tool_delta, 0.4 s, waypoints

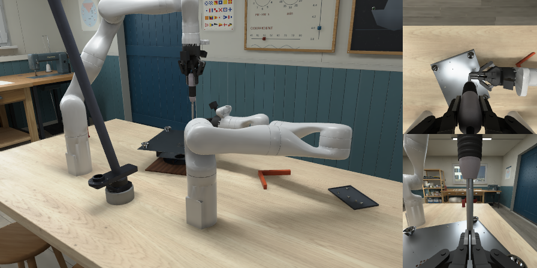R -29 413 1419, -79 9 60, 61 0 79, 2. L -45 224 1431, -1 100 0, 79 1 -61, 31. Camera 599, -1 31 95, 100 2 0

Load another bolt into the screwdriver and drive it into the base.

R500500500500500500515 L500500501500500500490
